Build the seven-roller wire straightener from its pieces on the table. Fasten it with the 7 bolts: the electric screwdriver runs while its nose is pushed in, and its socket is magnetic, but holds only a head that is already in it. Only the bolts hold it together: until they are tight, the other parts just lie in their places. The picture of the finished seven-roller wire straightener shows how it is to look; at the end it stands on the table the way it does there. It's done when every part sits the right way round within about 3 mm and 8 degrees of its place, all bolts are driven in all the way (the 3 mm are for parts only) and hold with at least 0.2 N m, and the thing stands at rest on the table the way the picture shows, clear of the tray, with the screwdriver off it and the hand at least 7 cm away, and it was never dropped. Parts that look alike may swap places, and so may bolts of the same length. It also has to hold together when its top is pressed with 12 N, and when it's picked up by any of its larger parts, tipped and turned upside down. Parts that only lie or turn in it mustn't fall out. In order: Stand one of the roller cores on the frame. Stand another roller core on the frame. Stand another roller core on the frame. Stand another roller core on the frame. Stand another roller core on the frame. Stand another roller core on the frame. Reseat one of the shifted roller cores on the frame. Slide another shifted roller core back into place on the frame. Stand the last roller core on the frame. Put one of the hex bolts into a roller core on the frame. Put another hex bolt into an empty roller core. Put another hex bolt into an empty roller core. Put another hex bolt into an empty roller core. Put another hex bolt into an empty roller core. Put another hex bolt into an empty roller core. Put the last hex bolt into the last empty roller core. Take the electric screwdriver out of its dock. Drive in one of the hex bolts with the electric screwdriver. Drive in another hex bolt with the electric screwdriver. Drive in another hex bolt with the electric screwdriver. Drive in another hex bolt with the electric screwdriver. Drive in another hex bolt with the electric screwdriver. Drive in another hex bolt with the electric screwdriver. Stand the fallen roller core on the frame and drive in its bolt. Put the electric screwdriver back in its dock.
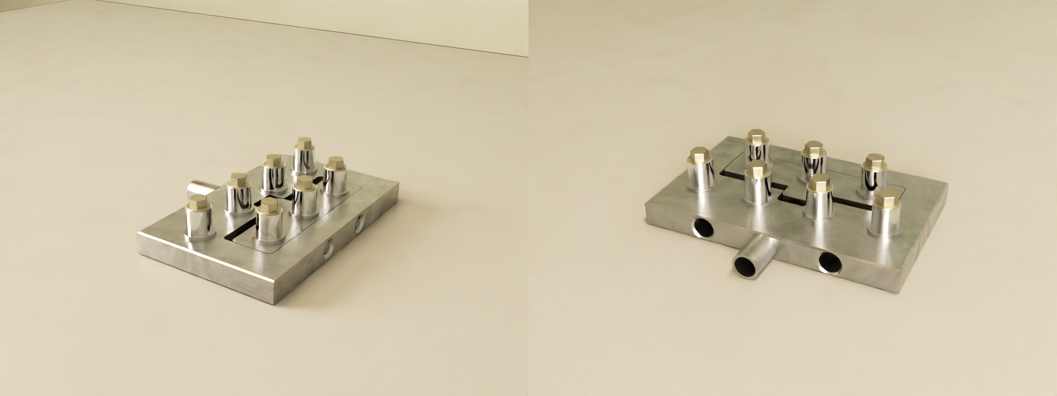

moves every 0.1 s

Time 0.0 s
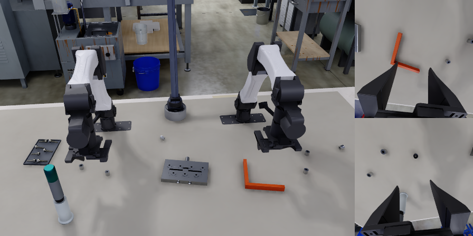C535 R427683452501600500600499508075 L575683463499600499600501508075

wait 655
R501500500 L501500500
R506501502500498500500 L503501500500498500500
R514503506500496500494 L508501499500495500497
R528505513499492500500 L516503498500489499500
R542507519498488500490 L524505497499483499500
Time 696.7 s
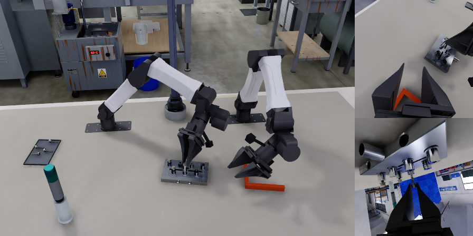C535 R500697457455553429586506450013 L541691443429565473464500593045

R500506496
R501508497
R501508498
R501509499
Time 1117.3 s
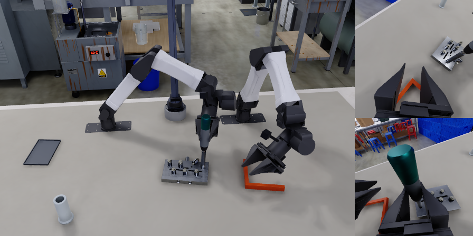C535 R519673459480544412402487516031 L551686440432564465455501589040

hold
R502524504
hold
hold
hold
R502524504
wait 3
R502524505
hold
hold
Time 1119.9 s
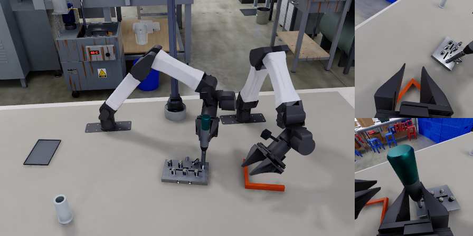C535 R519674459480544412402487516031 L551686440432564465455501589040

hold
hold
hold
hold
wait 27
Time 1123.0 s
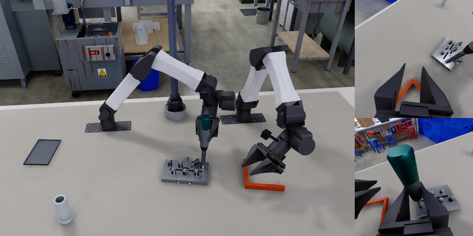C535 R519674459480543412402487516030 L551686440432564465455501589040

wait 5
R502523504
R502520503510499500500
R502516502508499500500
R502512502506499500500
R501508501504500500500
R501503500502500500500
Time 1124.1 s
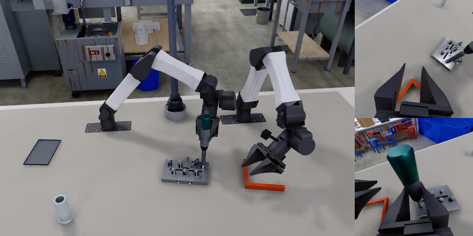C535 R519673459480543412402487516030 L551686440432564465455501589040

R500500499500500499500
R500496499498501499500
R500492499497501499500
R500487499496501499500
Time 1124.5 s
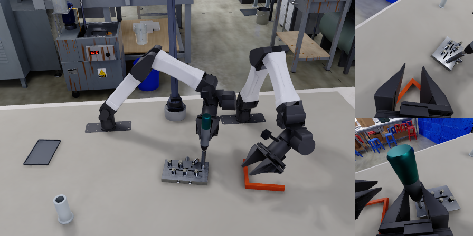C535 R519672458480542412402487516030 L551686440432564465455501589040

R499482498495501499500
R498477498
R498472498
R495469499
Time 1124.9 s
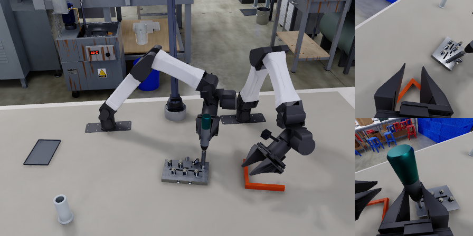C535 R519670458480543412402488516030 L551686440432564465455501589040

R490469500493502499500
R481473501493503500500
R470478502493504500500
R466483503493505500500
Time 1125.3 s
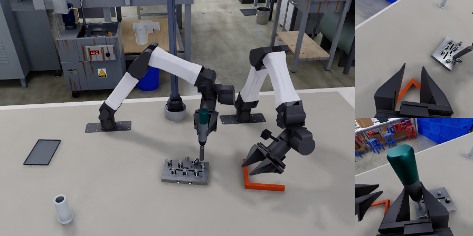C535 R516666459480543412402489517030 L551686440432564465455501589040

R469486502493505499500
R478488500
R487489499
hold
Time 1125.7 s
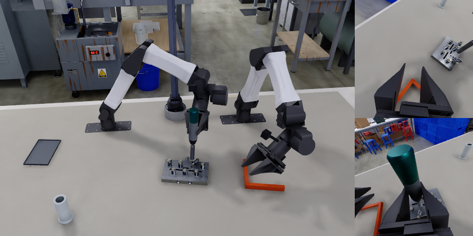C535 R508666460477543413403488520030 L551686440432564465455501589040

hold
hold
hold
hold
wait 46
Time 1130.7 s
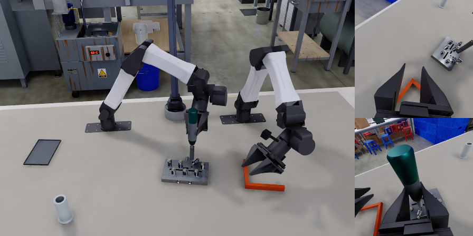C535 R508666460477543413403489520030 L551686440432564465455501589040

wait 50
R498485498
R499485497
R500485496
R500485495
hold
hold
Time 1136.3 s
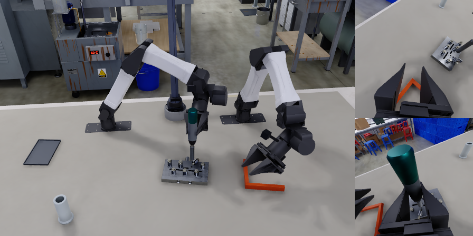C535 R508666459477543413403490521030 L551686440432564465455501589040

hold
hold
R500486498
hold
hold
